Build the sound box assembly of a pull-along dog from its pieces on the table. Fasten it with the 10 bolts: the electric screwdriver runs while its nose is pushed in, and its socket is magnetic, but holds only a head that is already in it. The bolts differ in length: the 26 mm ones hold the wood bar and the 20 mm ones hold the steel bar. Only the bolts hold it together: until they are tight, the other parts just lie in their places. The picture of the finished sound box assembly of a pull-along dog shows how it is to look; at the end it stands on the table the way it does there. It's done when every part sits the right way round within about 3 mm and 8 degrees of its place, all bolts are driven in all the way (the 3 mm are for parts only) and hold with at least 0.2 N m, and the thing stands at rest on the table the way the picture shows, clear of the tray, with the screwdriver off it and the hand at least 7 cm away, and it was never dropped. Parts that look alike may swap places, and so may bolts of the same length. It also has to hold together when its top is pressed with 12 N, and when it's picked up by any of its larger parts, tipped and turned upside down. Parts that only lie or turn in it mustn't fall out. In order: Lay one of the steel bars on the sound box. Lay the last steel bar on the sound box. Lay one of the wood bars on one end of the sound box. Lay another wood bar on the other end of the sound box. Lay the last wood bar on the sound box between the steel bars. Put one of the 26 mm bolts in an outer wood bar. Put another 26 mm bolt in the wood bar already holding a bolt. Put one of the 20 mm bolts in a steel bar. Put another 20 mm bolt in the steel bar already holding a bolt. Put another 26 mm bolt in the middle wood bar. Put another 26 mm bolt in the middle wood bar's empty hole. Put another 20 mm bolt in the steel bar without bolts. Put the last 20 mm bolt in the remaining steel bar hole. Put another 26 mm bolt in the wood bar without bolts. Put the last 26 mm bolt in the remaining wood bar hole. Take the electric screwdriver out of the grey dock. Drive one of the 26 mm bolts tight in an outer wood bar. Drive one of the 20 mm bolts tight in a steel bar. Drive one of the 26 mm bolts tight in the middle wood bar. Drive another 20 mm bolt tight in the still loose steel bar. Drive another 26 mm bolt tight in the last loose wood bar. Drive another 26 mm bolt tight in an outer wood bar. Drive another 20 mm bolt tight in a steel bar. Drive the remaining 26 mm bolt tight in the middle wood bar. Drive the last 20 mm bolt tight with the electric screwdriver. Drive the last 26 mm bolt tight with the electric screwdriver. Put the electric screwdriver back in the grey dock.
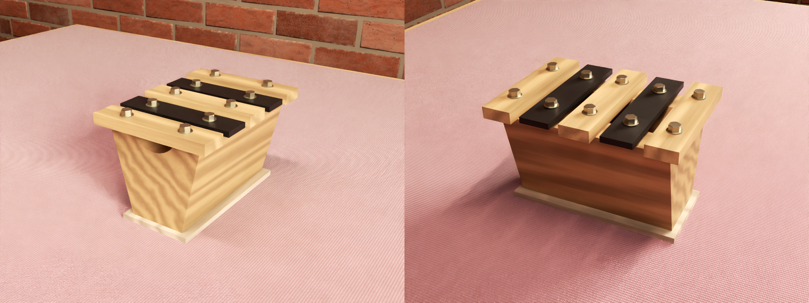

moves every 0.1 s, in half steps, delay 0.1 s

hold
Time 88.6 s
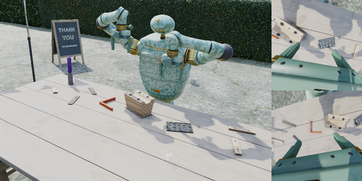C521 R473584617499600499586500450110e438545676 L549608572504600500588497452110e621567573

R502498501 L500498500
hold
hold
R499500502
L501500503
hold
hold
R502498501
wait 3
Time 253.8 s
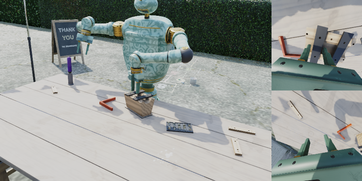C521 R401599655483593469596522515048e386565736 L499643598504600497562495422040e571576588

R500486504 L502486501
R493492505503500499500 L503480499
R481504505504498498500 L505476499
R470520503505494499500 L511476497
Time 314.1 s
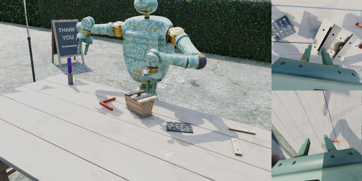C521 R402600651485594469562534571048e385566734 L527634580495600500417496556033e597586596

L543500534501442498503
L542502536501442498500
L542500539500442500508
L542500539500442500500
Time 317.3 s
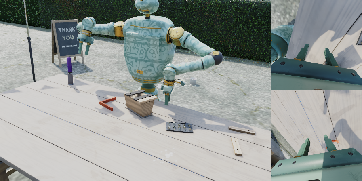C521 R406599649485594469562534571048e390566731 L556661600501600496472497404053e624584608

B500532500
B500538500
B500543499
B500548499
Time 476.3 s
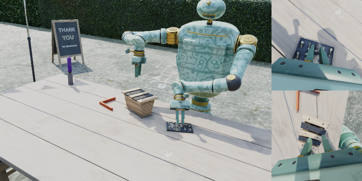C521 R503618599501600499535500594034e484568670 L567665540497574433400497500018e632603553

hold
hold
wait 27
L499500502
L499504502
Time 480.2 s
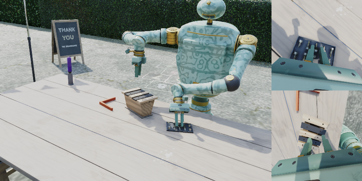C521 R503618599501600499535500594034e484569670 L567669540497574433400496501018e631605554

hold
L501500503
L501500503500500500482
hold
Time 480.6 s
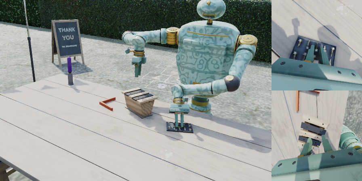C521 R503618599501600499535500594034e484569670 L567670540497574433400496501018e631605554

hold
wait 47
L500496500
L501490498
L499482497501500503500
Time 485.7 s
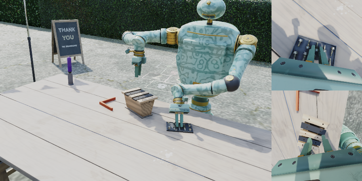C521 R503618599501600499535500594034e484569670 L567670540497574433400496501013e631605554

L496474500504498505500
L490468501510494511500
L479462500518490517500
L469460498524484526500
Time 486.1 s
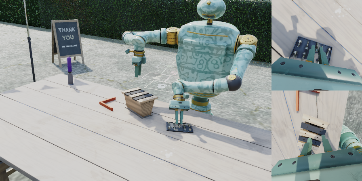C521 R503618599501600499535500594034e484569670 L564663540493579439401489496013e633602551

L457462498532480533500
L450464498539476537500
L448464497543474537500
L449462500544474535500
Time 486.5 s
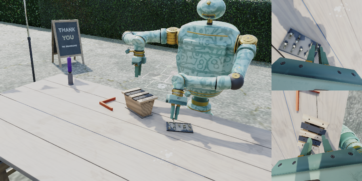C521 R503618599501600499535500594034e484569670 L554656540481589459409469474013e634599549

L448460502547472535500
L449458505548472533500
L449456505550472529500
L449454505549472527500
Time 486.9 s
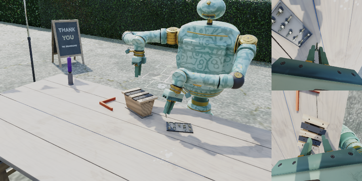C521 R503618599501600499535500594034e484569670 L543647541466593486425464444013e633598548

L446454505551472523500
L449456505552474521500
L450456506552476519500
L457460502548478517500
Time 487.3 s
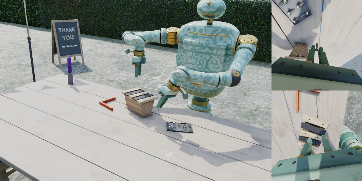C521 R503618599501600499535500594034e484568670 L533638542454588510441477422013e629596550

L464466502540482512500
L474474501530486508500
L483482502518490506500
L493492500510494503500
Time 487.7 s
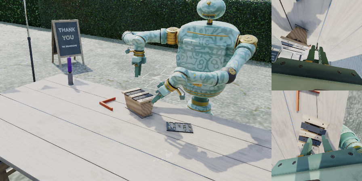C521 R503618599501600499535500594034e484569670 L525631542445579526453496412013e622593552

L497496501
hold
hold
hold
hold
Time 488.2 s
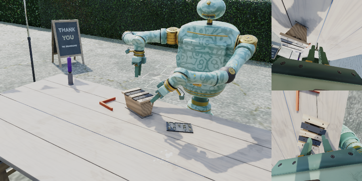C521 R503618599501600499535500594034e484569670 L524631542444578527454497411013e622592552

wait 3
B500500498
B500501489
B499503475
B499504461
B499505449
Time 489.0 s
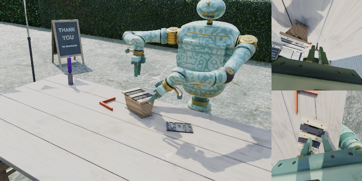C521 R501618605501600500539500592034e486569679 L520631547445578530449498414013e616593552

B499506438
B499507430
B499508426
B499508426
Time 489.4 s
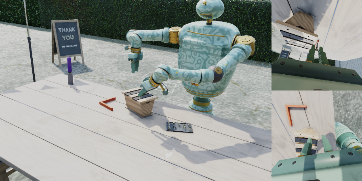C521 R497618627501600499556500583034e496568704 L504631567452578540434498425013e599592555

B499508428
B499507432
B499506441
B499505453
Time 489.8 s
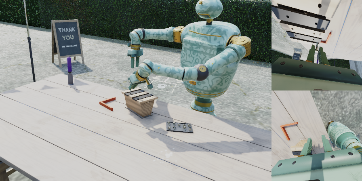C521 R497618652501600499571500570034e511569727 L492631591461578549420497440013e583592560

B499503467
B500502482
hold
hold
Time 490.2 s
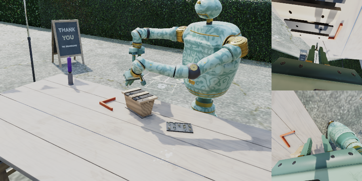C521 R498618662501600499577500564034e517569733 L489631602465578551416497447013e578592562

hold
hold
hold
hold
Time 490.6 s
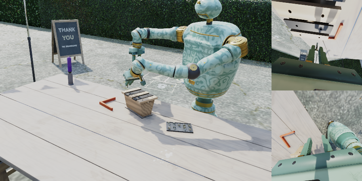C521 R498618662501600499577500564034e517569733 L488631602465578552415497447013e578593562

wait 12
L500500500
L500504500
L500508500
L500510500
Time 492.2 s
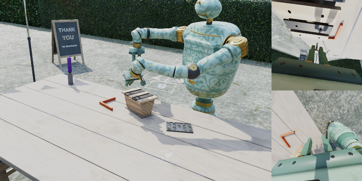C521 R498618662501600499577500564034e517569733 L488632602465578552416498447013e578593562

L500510500
L501510498
L501508498
L498504499
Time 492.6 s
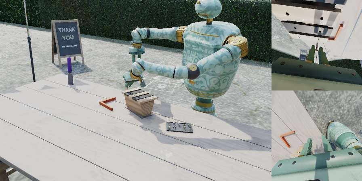C521 R498618662501600499577500564034e517569733 L488634602465578552415498447013e578593563

hold
hold
hold
hold
hold
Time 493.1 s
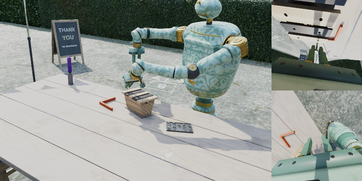C521 R498618662501600499577500564034e517569733 L488635602465578552416497447013e578593564

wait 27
L502502501
L501504498
L501506498
L500506500
L502506501
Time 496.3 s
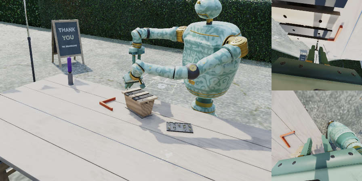C521 R498618662501600499577500564034e517569733 L488636601465578552416498447013e578593564

L502504501
hold
L500502500
L501504498
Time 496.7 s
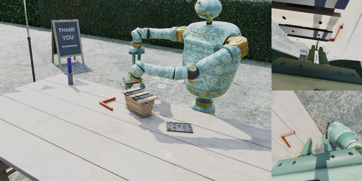C521 R498618662501600499577500564034e517568733 L488637601465578552415497447013e578594564

L501506498
L500500500
hold
hold
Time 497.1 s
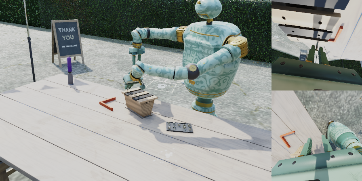C521 R498618662501600499577500564034e517569733 L488637601465578552415497447013e578594564

L503500499
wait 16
L501500498
hold
L499502497
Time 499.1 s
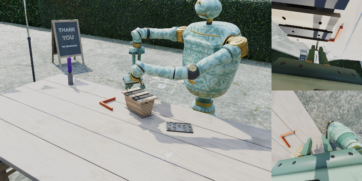C521 R498618662501600499577500564034e517569733 L488637601465578552415497447013e578594564

hold
hold
hold
L501498503
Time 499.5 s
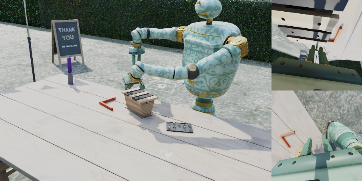C521 R498618662501600499577500564034e517569733 L488637601465578552416497447013e578594564

hold
L502498501
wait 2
L501500498
hold
L500502500
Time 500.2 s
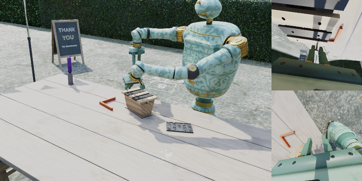C521 R498618662501600499577500564034e517569733 L488637601465578552415497447013e578594564

hold
L502502501
L502504501
L500506500
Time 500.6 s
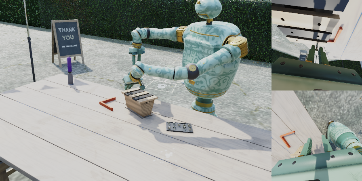C521 R498618662501600499577500564034e517569733 L488638601465578552416497447013e578594564

L499508502
L501508503
L502506501
L501504498
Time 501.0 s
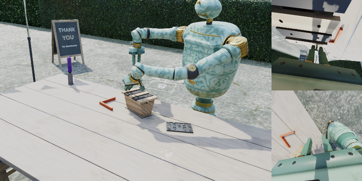C521 R498618662501600499577500564034e517569733 L488640601465578552415497447013e578594565

L501504498
hold
hold
L503498499
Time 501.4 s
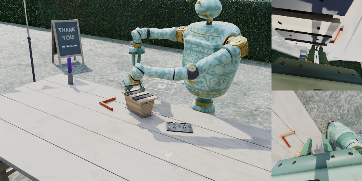C521 R498618662501600499577500564034e517569733 L488640601465578552416497447013e578594565

hold
hold
hold
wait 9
L500498500500500500514
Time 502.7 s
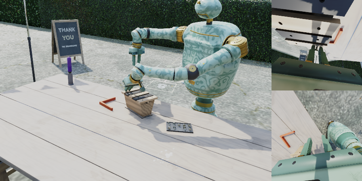C521 R498618662501600499577500564034e517569733 L488640601465578552415497447013e578595565

L500498500500500500506
hold
hold
hold
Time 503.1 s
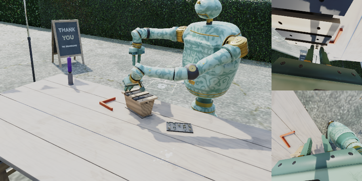C521 R498618662501600499577500564034e517569733 L488640601465578552415497447019e578594565

hold
hold
hold
hold
hold
hold
hold
hold
hold
hold
hold
hold
L502500501
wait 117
L500498500500500500504
L503494499
L505488499500500500497
L511482493498500499500
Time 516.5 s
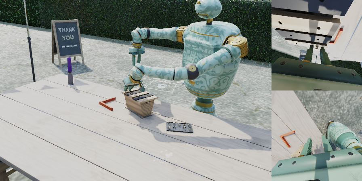C521 R498618662501600499577500564034e517569733 L488640601465578552415497447023e578595564

L517476487496502500500
L531474474488502500500
L548478466480504498500
L566486455473506495500
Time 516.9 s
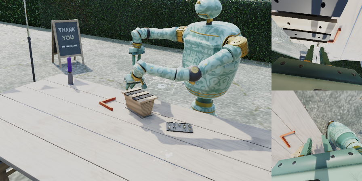C521 R498618662501600499577500564034e517569733 L493635597466581547415494447020e583596556

L577492448468508495500
L588498440464510495500
L594502439462512494500
L594504439461512491500
